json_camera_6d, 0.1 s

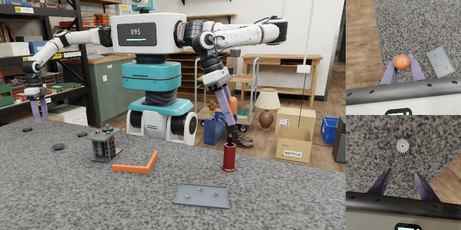R -664 18 1233, 3 95 32, -5 -32 95, 69. L 192 14 783, 37 92 13, -45 30 -84, 31. Base. Camera 451, -3 -95 -32
{"right": {"position": [-0.664, 0.018, 1.233], "rotation": [-0.999, 0.040, -0.037, -0.048, -0.316, 0.948], "gripper": 0.069}, "left": {"position": [0.192, 0.014, 0.783], "rotation": [0.812, -0.253, -0.526, -0.452, 0.297, -0.841], "gripper": 0.031}, "base": [0.000, 0.000, 0.000]}

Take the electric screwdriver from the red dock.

{"right": {"position": [-0.664, 0.018, 1.233], "rotation": [-0.998, 0.041, -0.037, -0.048, -0.316, 0.948], "gripper": 0.069}, "left": {"position": [0.189, -0.020, 0.771], "rotation": [0.811, -0.256, -0.525, -0.450, 0.300, -0.841], "gripper": 0.021}, "base": [0.000, 0.000, 0.000]}
